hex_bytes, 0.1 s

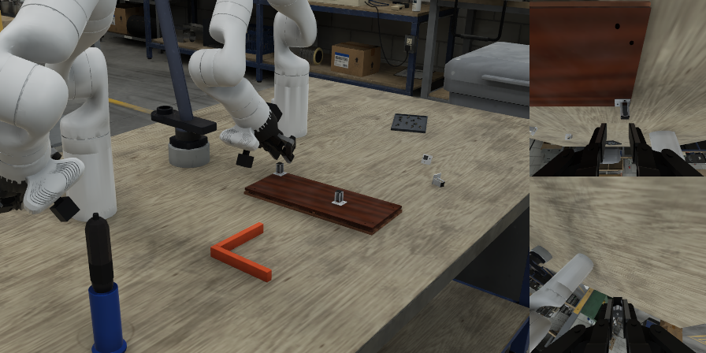R -355 392 868, -30 69 66, -59 41 -70, 12. L 39 500 1347, 41 74 54, -80 0 60, 30. Camera 571, 0 38 92, 100 -1 0

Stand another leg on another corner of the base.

7DD6E47AD7DE7D56BDFFF75C79583F7FC8DC804B54
